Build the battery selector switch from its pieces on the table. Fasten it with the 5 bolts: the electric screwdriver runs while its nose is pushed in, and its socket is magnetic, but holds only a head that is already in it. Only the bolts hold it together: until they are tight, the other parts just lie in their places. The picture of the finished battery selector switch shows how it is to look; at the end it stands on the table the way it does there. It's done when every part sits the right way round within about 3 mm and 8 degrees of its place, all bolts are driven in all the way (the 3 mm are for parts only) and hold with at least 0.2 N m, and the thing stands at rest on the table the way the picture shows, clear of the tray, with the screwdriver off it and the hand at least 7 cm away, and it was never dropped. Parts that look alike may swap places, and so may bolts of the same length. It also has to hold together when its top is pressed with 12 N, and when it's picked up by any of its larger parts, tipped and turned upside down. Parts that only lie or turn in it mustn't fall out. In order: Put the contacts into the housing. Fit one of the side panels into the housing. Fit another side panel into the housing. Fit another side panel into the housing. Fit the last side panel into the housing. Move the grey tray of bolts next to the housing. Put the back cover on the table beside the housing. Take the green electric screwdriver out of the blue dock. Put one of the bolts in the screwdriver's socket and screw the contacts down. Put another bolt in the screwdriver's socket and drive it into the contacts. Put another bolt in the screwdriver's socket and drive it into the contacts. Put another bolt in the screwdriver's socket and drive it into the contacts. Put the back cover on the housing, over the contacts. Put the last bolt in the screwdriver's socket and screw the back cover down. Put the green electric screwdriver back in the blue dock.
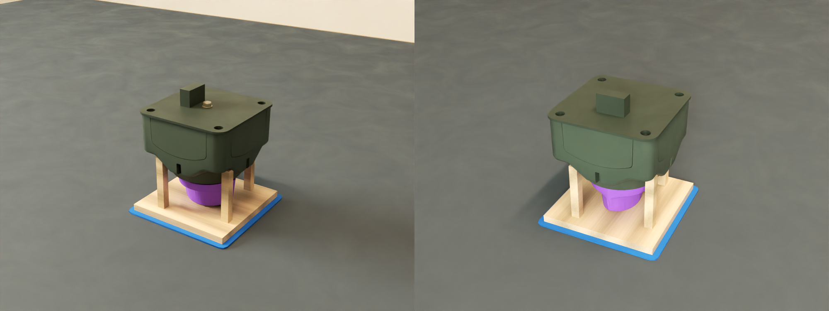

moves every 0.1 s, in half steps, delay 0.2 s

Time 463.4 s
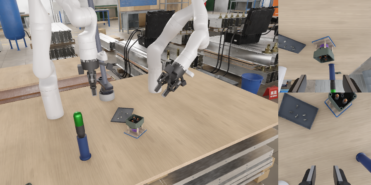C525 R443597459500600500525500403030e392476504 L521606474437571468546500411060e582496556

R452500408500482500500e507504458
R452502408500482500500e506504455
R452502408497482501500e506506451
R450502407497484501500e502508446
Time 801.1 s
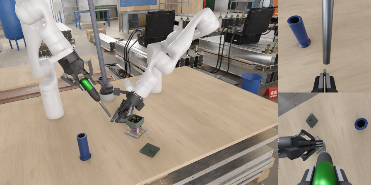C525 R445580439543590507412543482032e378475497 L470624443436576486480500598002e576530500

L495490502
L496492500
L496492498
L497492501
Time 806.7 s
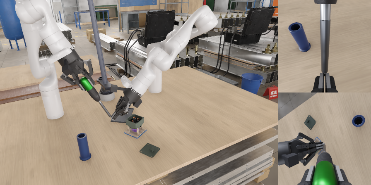C525 R445580439542590507410543498032e378475497 L468619443436576486480500598002e573527501

hold
R500498500501502498500
R501498503
hold
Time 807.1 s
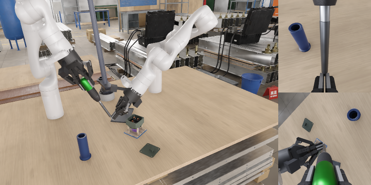C525 R445579439542590507410542509032e379475497 L468619443436576486480500598002e574527501

hold
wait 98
L500500500500500500505
hold
hold
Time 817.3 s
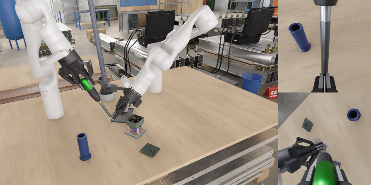C525 R445579439542590507410542509032e378475497 L468619443436576486480500598002e574527501

hold
hold
L502498501
L506494501
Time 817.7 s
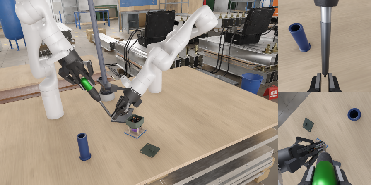C525 R445579439543590507410542509032e378475497 L468619443436576486480500598011e574527501

R498496499 L511488501
R496494498 L522482505501502503495
R494490499 L541478513501506507500
R505480503501500503500 L564482521501508512500
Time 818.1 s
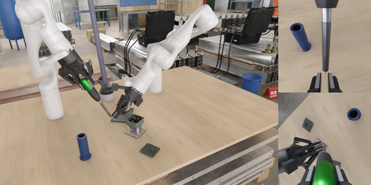C525 R445579439543590507410542509032e378475497 L469618443436575486480501598011e574527502

R527468508498500508500 L580492532499512518500
R553466515496500516500 L586504539498516521500
R572480523497500519500 L584512539498516521500
R584492525496500520500 L573514537499514522500
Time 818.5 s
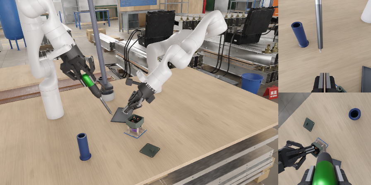C525 R448575440539592507408539509032e378474498 L483615448428569490486500599002e589533509

R592500527495500522500e581510480 L562522536499512518500
R600502525496500525500 L552528535499510515500
R602512526495500527500 L525526525499508511500e530566521
R600520525495500527500 L503526511501504507500
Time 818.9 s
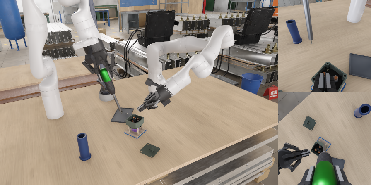C525 R466573445524597503403523509032e388476494 L498618456419559496495501600002e607552521

R585532523495500522500 L488516505
R567538518497500519500 L495508502502502501500
R546536511498500512500
R528530506498500508500
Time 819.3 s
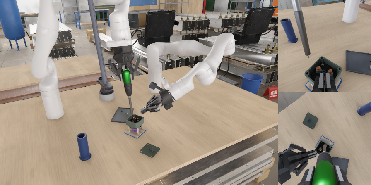C525 R487579451503600499400504508032e418485491 L500622459416555498498500600002e611562523

R512520502
R503512499
R498504499
R500502500
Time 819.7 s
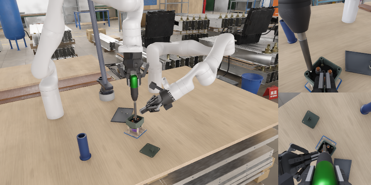C525 R491584452500600498400500508032e425488491 L499622459416555499499500600002e611563523

R500500500
hold
R499500497
hold
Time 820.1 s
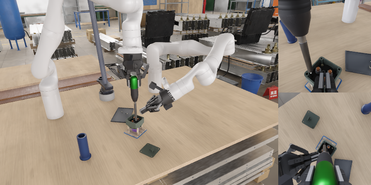C525 R491585452500600499400500508032e424488491 L499622459416555499499500600002e611562522

hold
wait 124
R499500502
R499506502
R499512502
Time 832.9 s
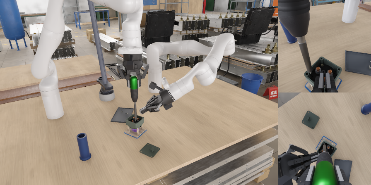C525 R491585452500600499400500508032e425488491 L499622459416555499499500600002e611562522

R499514502
R499512502
R499508502
R500508500
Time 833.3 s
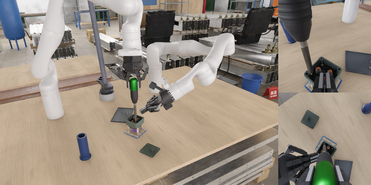C525 R491588452500600499400500508032e425488491 L499622459416555499499500600002e611562522

R500506500
R500504500
hold
R500500500
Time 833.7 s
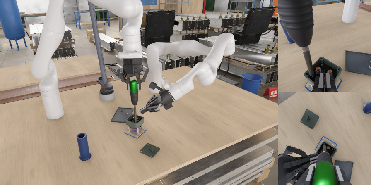C525 R491590452500600499400500508032e425488491 L499622459416555499499500600002e611562522

R500502500
hold
R500502500
R500502500
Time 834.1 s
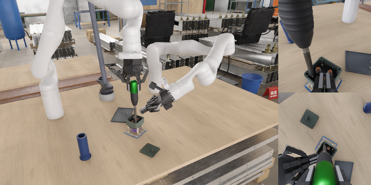C525 R491590452500600499400500508032e425488491 L499622459416555499499500600002e611562522

R500504500
R500504500
hold
hold
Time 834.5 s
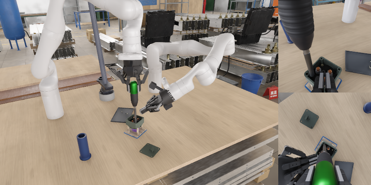C525 R491591452500600499400500508032e426489491 L499622459416555499499500600002e611562522

hold
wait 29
R500502500
R500504500
R500506500
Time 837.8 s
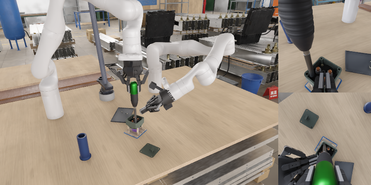C525 R491592452500600499400500508032e426489491 L499622459416555499499500600002e611562522

R500506500
R500508500
R500510500
R500510500
R500510500
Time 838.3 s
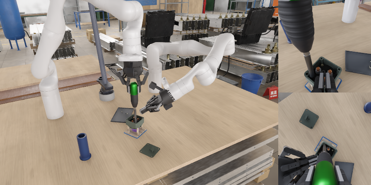C525 R491592452500600499400500508032e426489490 L499622459416555499499500600002e611562522

R500510500
hold
R500510500
R500510500500500500500
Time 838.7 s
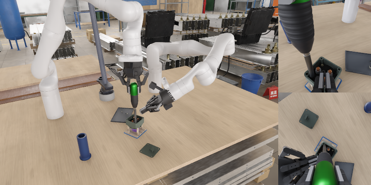C525 R491593452500600499400500508032e426489490 L499622459416555499499500600002e611562522

hold
R499510502
hold
hold
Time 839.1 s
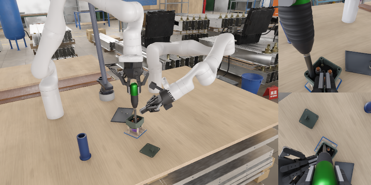C525 R491593452499600499400499508032e427489490 L499622459416555499499500600002e611562522

hold
R500510500
hold
R499510502
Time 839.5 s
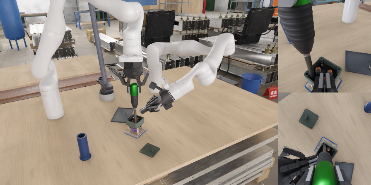C525 R491593452499600499400500508032e427489490 L499622459416555499499500600002e611562522

hold
hold
R499510502
hold
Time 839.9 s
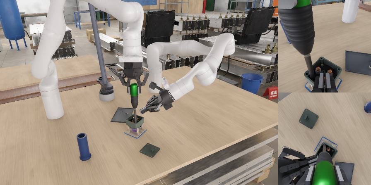C525 R491593452499600499400500508032e427489490 L499622459416555499499500600002e611562522

L496504500
L489512499
R499510502 L484520500
L482524499
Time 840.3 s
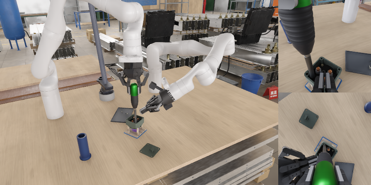C525 R491593452499600498400500508032e427489490 L499623459416555499499500600002e610563522

L487522500
R498510499 L491518500
L497514501
R497512501 L497512501
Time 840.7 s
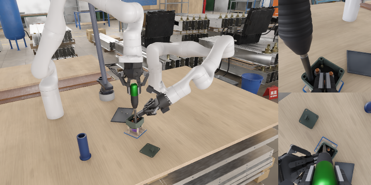C525 R491594452499600498400499508032e427489490 L496627458416555499499500600002e609566520

L498508499
R499510502 L498506499
L500508500
hold
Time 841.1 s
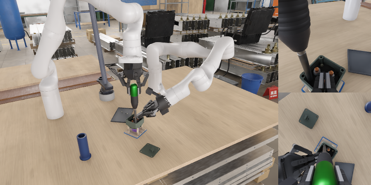C525 R491594452500600499400500508032e427489490 L495629459416554499499500600001e609566519

hold
R499510502
hold
hold
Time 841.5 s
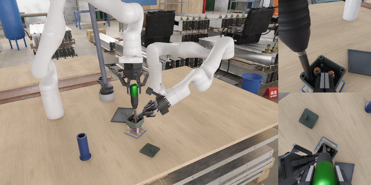C525 R491594452500600499400500508032e427489490 L495629459416554499499500600000e610567520

hold
hold
hold
hold
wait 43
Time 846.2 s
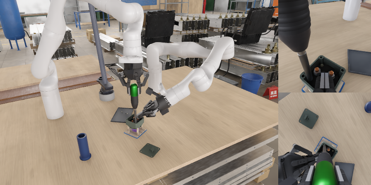C525 R491594452499600499400500508032e427489490 L495629459416554499499500600000e610567520

hold
hold
hold
hold
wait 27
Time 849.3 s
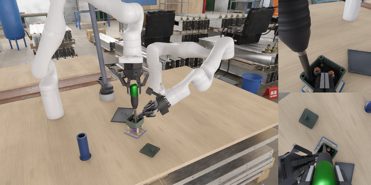C525 R491594452499600499400500508032e427489490 L495629459416554499499500600000e610567520

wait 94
R499506502
R499502502
R500496500
R498488499
R498476499
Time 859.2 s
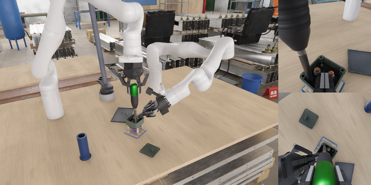C525 R491593452499600499400500508032e427489490 L495629459416554499499500600000e610567520

R497462501 L500508500498500499504
R500454500 L502504501
R491460500501498498500 L503500499501500498500
R474462493501496494500 L504486500
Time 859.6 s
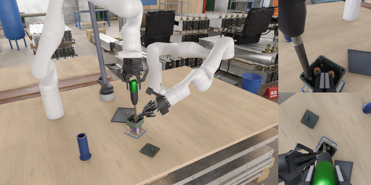C525 R490588452500600499400500508032e425488490 L496629458416554498499501600011e610567520

R452470483502492488500 L507478499
R434480480503490481500 L510472499
R421484478504488475500 L508468502505496498500
R420492480504486472500 L503472511517486493500
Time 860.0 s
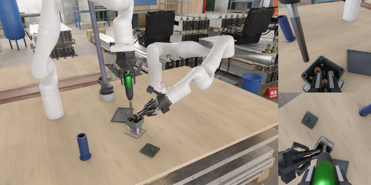C525 R482581449508600500400508503032e412482490 L497626459416555499499500600010e610564521

R423494479503486474500 L497480523529480488500
R433496482502488476500e414482503 L489490528534476487500e467394503
R442496482501490478500 L486496526534474487500e454384498
R447496485500490479500 L484500525533474486500
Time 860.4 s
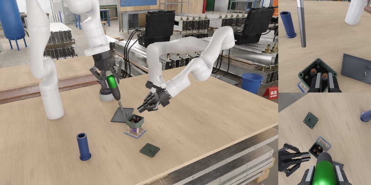C525 R467580445524597504403525494032e395477491 L497621462420560499488486598010e608554522

R447498485501492482500e452494508 L488502523531474485500
R446500487502492483500 L488504523528474486500
R446500487500492484500 L488504523530472487500
R447500485500492484500 L487506525534466484500
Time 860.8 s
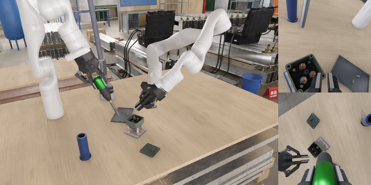C525 R456580442538592506408538488032e382475493 L493621467427568499467466588010e598533521

R452500488500494487500 L485508528537460482500
R460500490500496491500 L484508530538456480500
R473498492498498495500 L486508526536456481500
R485498494499498497500 L486506526533454481500
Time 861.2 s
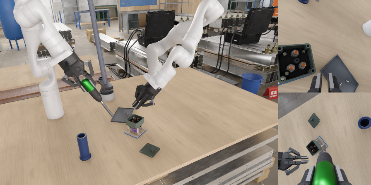C525 R444581439548588509414548483032e377475496 L490623473437577499438450560010e582513520

L486508526531454480500
L483508527530452478500e380428508
R500500500 L484510525530448478500e358428510
L484508525528448479500e354438517
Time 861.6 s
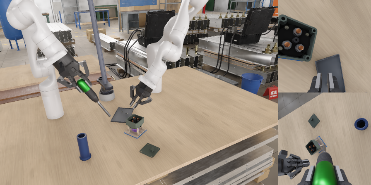C525 R442581438548587509415549482032e377475496 L487625478447585499419449528010e568503521

L488506523525450479500e366452521
L486506522522452480500e374462523
L486508522519452481500e383472523
L486508522517454482500e391480525
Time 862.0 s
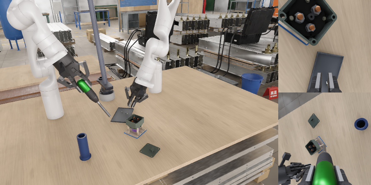C525 R442581439548587509415549482032e377475495 L484627483460591499410460485010e540490523

L486508522515454481500e396486528
L486510522514454483500e399492527
L486512522512456482500e401498528
L488512523512456482500e404502530
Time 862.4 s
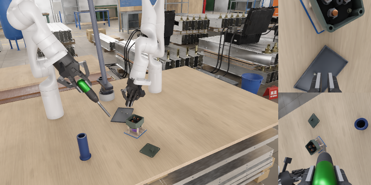C525 R442581439548587509415549482032e377475495 L481629488471596499417475450010e517486528

L486514526510454482500e403506532
L486516526508452481500e400512534
L483518527508452481500e395518539
L482520524506454481500e395526539
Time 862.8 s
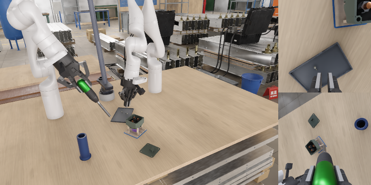C525 R442581439548587509415549482032e377475495 L478631493482598499437488423010e498486534

L485524524505456482500
L486524517503460486500
L492522511501470489500
L496518507500480491500
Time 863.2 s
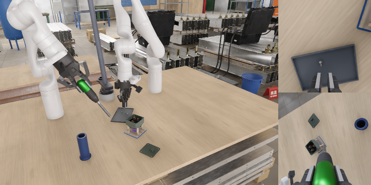C525 R442581439548587509415549482032e377475495 L475636498496600500469498405010e475491543

L499510502500490496500
hold
hold
hold
